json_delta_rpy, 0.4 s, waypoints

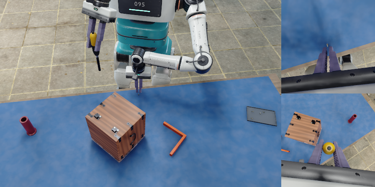R 425 -142 428, 42 -17 -89, -37 -93 0, 30. L 293 22 29, -1 0 -100, 12 -99 -1, 7. Base. Camera 1166 181 1091, -62 -11 -78, -17 98 1

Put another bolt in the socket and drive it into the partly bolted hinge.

{"right": {"position": {"x": -0.3, "y": 0.1, "z": 0.7}, "grip": 0.00}, "left": {"position": {"x": 0.4, "y": 1.4, "z": -16.1}, "rotation": {"roll": 0.0, "pitch": 0.0, "yaw": -1.4}, "grip": 0.07}, "base": {"forward": 0.1, "left": 0.0, "turn_left": 0.0}}
